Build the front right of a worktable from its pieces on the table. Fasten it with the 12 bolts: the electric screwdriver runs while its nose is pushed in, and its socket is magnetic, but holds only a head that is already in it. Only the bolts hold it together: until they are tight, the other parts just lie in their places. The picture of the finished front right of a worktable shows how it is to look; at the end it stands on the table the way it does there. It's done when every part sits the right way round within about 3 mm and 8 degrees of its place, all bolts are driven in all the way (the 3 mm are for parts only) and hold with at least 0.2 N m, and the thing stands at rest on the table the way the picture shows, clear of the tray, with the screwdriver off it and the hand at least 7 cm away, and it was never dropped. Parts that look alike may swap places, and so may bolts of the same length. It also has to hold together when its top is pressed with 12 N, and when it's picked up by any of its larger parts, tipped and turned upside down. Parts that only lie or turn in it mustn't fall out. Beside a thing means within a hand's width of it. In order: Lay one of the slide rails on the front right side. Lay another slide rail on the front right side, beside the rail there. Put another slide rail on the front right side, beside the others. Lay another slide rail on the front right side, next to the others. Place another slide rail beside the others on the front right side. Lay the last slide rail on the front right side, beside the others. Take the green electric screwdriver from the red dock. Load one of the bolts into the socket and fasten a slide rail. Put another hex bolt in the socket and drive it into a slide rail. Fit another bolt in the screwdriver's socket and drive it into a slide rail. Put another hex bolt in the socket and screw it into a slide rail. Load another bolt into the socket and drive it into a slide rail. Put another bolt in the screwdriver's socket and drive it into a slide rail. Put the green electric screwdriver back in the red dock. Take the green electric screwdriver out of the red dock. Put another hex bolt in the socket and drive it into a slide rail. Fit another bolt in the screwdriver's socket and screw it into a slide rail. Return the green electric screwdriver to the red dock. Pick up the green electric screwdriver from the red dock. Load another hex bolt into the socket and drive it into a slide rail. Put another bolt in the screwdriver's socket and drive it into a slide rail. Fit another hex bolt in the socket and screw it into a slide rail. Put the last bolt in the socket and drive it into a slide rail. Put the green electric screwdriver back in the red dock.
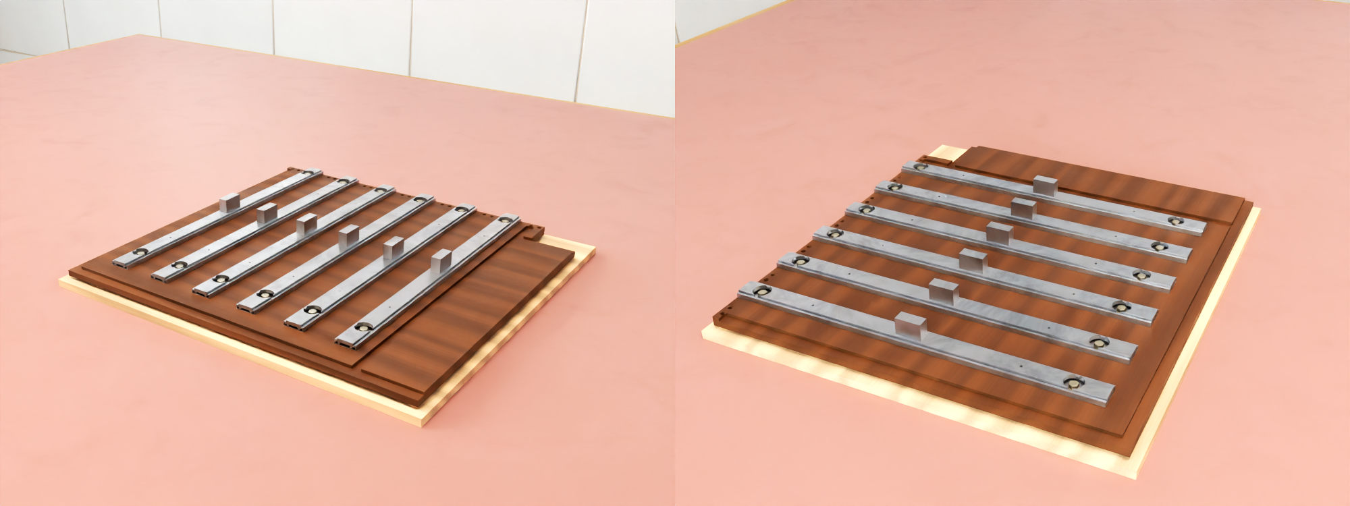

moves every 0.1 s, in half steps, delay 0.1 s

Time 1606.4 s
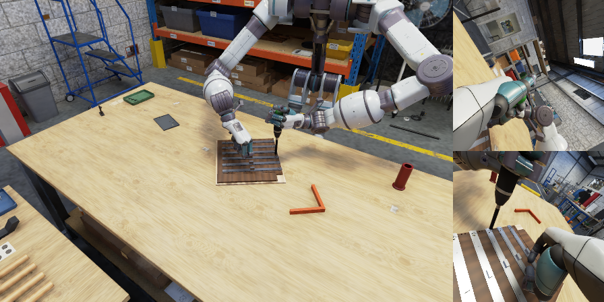C537 R512698501500600499555499416000t524543633i527574636m508554593e484655632 L537652519413478544545503589000t585383598i531440603m507445594e683607491

hold
hold
hold
hold
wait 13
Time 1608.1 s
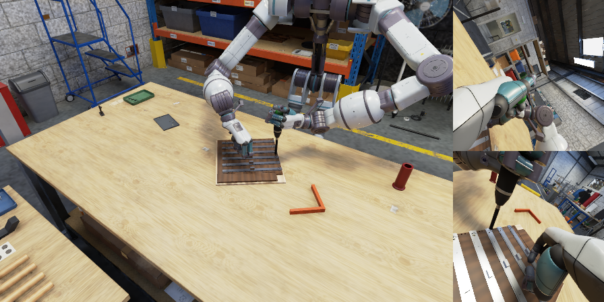C537 R512698501500600499555499416000t524543633i527574636m508554593e484655632 L537652519413478544545503589000t585383598i531440603m507445594e683607491

hold
hold
hold
hold
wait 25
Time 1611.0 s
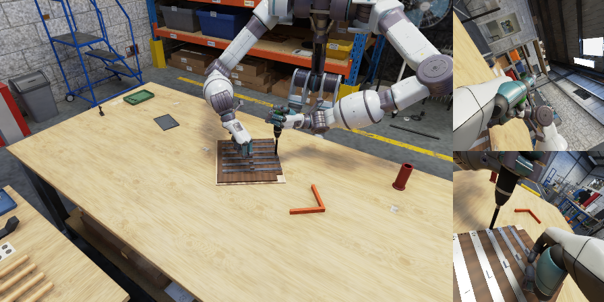C537 R512698501500600499555499416000t524543633i527574636m508554593e484655632 L537652519413478544545503589000t585383598i531440603m507445594e683607491

hold
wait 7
R496500501 L498496500
R480500504500504500500 L492488502
R461498509500508500500 L478480503500504500500
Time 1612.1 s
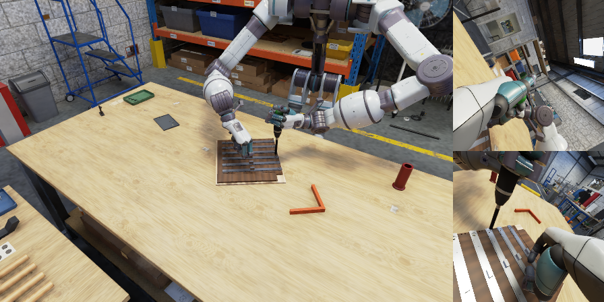C537 R512698501500600499555499416000t524543633i527574636m508554593e484655632 L537652519413478544545503589000t585383598i531440603m507445594e683607491

R441500513500512500500 L452484505498510500500e455488490
R424502517500514500500 L426492506498516498500
R411502522500516500500 L407496506498518498500e413490486
R403500526500518500500 L402498503500520498500
